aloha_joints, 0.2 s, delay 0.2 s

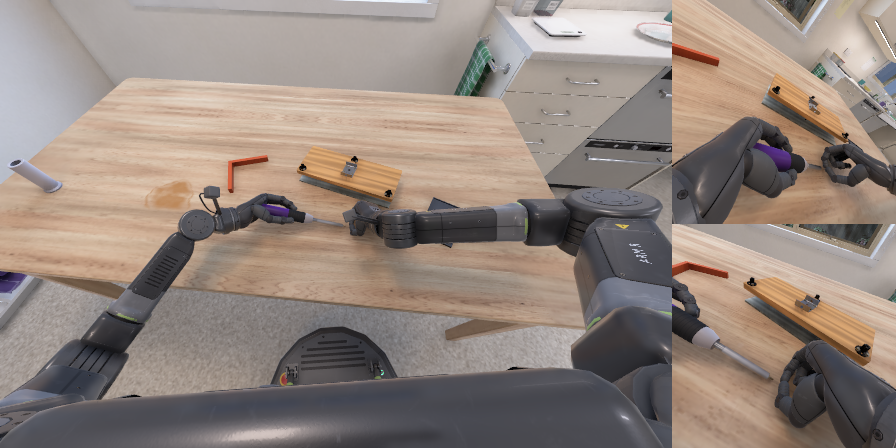R joints 73 42 -103 117 18 -57 112, 450 -71 -4, 5 38 -93, 100 -8 2, 0, tips 18 40 106, 19 51 108, 7 44 70, -10 41 63, -22 40 57. L joints 19 38 -25 100 87 -43 34, 466 97 53, -16 -92 -35, -98 10 19, 23, tips 15 -26 124, 24 -63 125, 7 -65 125, -11 -43 56, -22 -42 51. Torso joints 247. Base. Head -3 53. Camera 105 -4 561, 53 -4 -84, -6 -100 1
[0.328, 0.656, -0.443, 1.751, 1.521, -0.758, 0.591, 0.24, 0.015, -0.026, 0.124, 0.024, -0.063, 0.125, 0.007, -0.065, 0.125, -0.011, -0.043, 0.056, -0.022, -0.042, 0.051, 1.275, 0.739, -1.803, 2.034, 0.308, -0.991, 1.956, 0.00, 0.018, 0.040, 0.106, 0.019, 0.051, 0.108, 0.007, 0.044, 0.070, -0.010, 0.041, 0.063, -0.022, 0.040, 0.057, 0.247, 0.000, 0.000, 0.000, -0.059, 0.922]

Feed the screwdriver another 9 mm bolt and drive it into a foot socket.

[0.332, 0.661, -0.443, 1.762, 1.513, -0.759, 0.609, 0.08, 0.018, -0.049, 0.117, 0.022, -0.051, 0.121, 0.006, -0.056, 0.121, -0.010, -0.042, 0.056, -0.022, -0.042, 0.051, 1.279, 0.745, -1.802, 2.041, 0.313, -0.992, 1.952, 0.00, 0.018, 0.040, 0.106, 0.019, 0.050, 0.107, 0.007, 0.044, 0.071, -0.010, 0.041, 0.063, -0.021, 0.040, 0.057, 0.247, 0.000, 0.000, 0.000, -0.059, 0.922]
